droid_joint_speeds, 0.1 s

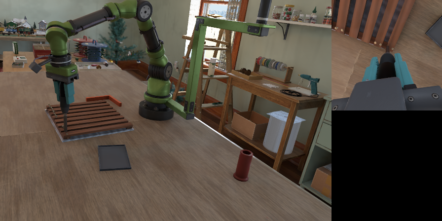R joints -33 32 -22 83 -17 88 129, 434 130 154, -10 -7 -99, -58 81 0, 31. Camera 584 1042 476, -49 -80 -36, -87 48 11

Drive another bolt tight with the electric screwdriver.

[0.00, -0.01, 0.00, 0.03, 0.01, -0.03, 0.00, 1.00]
